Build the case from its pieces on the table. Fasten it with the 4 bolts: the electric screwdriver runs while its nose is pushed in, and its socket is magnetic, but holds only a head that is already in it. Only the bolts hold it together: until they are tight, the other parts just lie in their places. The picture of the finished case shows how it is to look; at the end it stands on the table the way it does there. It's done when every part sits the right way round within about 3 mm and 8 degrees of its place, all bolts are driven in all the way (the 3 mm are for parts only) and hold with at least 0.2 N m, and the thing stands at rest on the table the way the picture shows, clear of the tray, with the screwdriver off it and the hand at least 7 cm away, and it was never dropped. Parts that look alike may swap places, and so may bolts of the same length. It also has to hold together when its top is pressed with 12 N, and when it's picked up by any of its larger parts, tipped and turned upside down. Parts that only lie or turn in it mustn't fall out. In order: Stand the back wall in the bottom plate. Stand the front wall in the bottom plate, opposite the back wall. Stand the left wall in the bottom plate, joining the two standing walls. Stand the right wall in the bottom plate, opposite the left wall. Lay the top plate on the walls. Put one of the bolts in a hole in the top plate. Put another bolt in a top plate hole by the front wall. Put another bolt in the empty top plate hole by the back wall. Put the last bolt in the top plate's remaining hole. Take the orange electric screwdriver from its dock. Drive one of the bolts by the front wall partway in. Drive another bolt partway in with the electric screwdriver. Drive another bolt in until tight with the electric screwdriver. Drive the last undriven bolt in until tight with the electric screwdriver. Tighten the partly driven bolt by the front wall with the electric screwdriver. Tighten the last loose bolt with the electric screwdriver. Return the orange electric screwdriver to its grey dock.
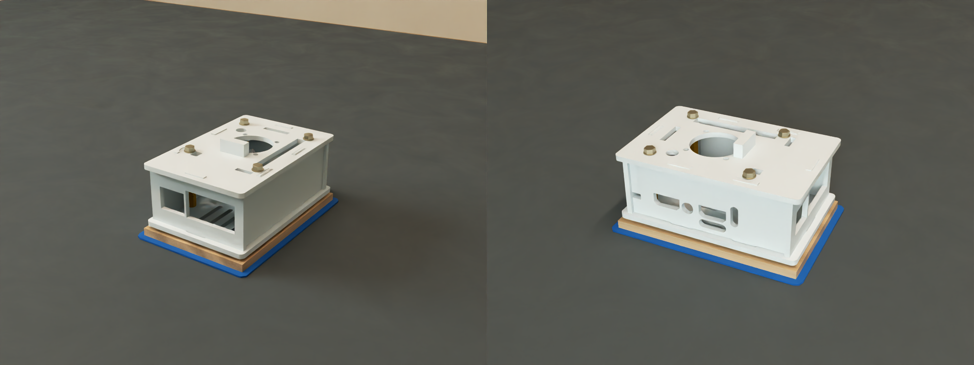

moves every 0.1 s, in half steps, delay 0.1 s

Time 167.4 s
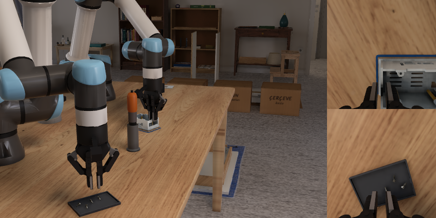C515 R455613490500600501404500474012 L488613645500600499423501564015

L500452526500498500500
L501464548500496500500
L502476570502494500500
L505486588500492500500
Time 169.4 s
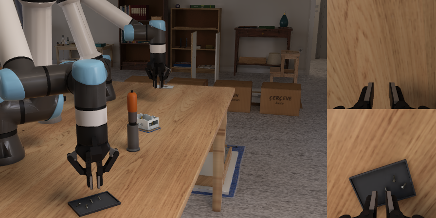C515 R455613490500600501404500474012 L492605748501600499408501540022

L508500610504492499500
L508502610504492499500
L508502608502492502500
L508500610502492502500
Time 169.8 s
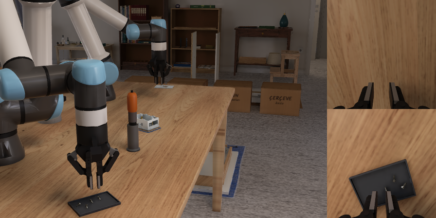C515 R455613490500600501404500474012 L493605771501600499406501535022

L506498610502490500500
L506498610504490499500
L508500608504492499500
L510500610502492500500
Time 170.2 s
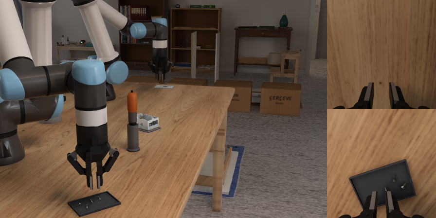C515 R455613490500600501404500474012 L494605795501600500404501528022

L508500608502492500500
L506502608502492502500
L504504609502492502500
L504504613502492500500
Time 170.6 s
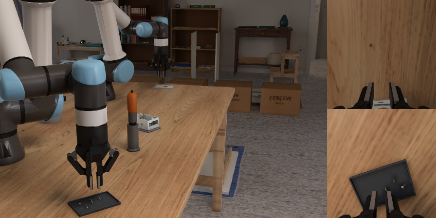C515 R455613490500600501404500474012 L495606819500600500403500522022

L506502612504490499500
L507500600504492499500
L505498588502494500500
L504498566502494500500
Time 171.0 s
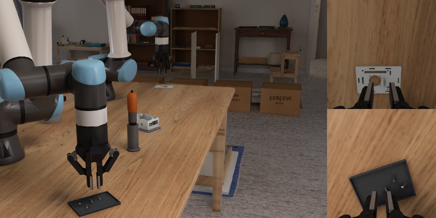C515 R455613490500600501404500474012 L495606840500600500401500517022

L504498542
L503498522
L501500510
hold
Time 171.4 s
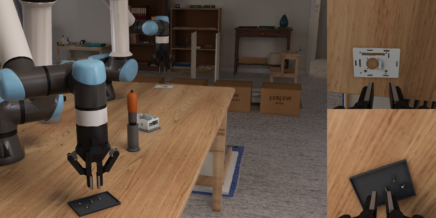C515 R455613490500600501404500474012 L496605847500600501401500515022

hold
hold
hold
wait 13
L500500500500500500496
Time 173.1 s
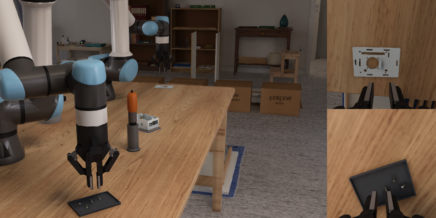C515 R455613490500600501404500474012 L496606847500600501401500515022

L500504498
L500512498
L501524496
L501538492500502500500
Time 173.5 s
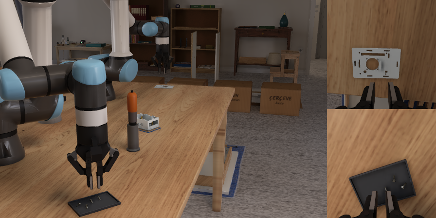C515 R455613490500600501404500474012 L496608846500600501401500515018

L501546492
L501552492500502500500
L503546493
L501538496500502500500
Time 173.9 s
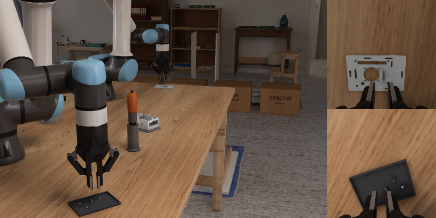C515 R455613490500600501404500474012 L496619844500600501401500517018

L500526500
L500522500
L500516498
L500510498
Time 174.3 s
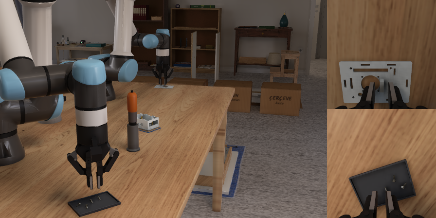C515 R455613490500600501404500474012 L496624844500600501402500517018

L500506500
hold
hold
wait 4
L500500500500500500482
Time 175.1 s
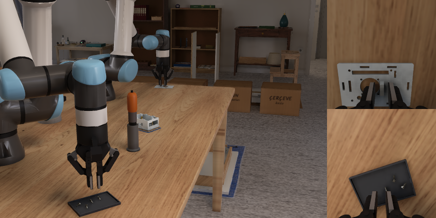C515 R455613490500600501404500474012 L496625844500600501402500517018

hold
hold
hold
hold
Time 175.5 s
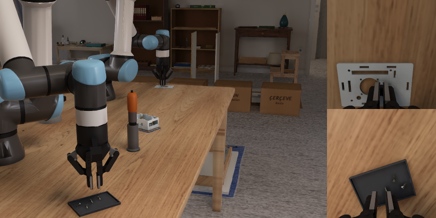C515 R455613490500600501404500474012 L496625844500600501402500517004

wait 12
L500496500
L500492500
L502482500
L502470498
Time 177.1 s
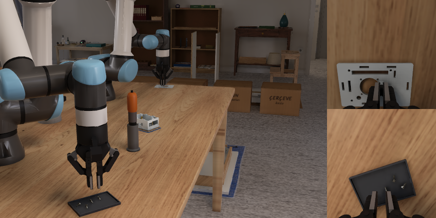C515 R455613490500600501404500474012 L496623844500600501402500517004

L500462486500496500500
L498462470500488500500
L497466452500480500500
L496474432500472500500
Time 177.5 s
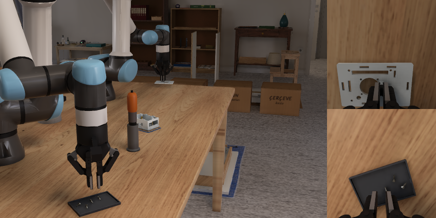C515 R455613490500600501404500474012 L496616841500600501401500513004

L496480416500464500500
L496484402498460500500
L495488398498458500500
L495490400498458500500
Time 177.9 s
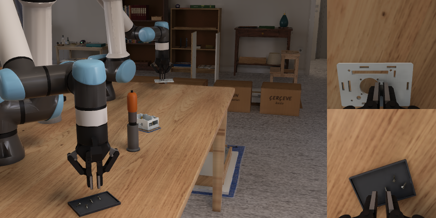C515 R455613490500600501404500474012 L496611820501600502401501484004

L495488398498458500500
L495486396498458500500
L494484394498458500500
L495484398498458500500
